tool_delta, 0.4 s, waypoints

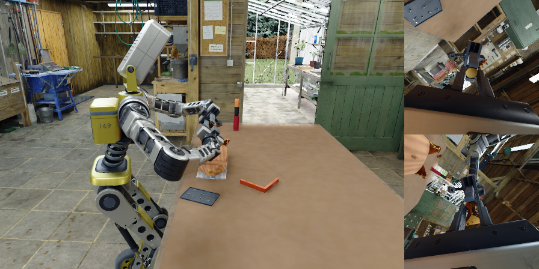R 35 372 1200, 1 -18 98, -78 -62 -11, 27. L 35 370 1217, 0 18 -98, 62 -77 -14, 27. Base. Camera 646, 0 32 95, 100 0 0

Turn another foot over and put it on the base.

R500500500500500500515 L500500500500500500473 B500500500
